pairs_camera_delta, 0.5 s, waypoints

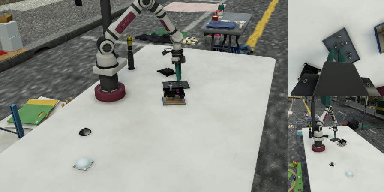R 205 -105 1737, 11 90 43, -52 42 -74, 12. Camera 1535, -4 -88 -47

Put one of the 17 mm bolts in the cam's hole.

position x=+2 y=+22 z=+12 rotation rx=+0.5 ry=-1.0 rz=-0.9
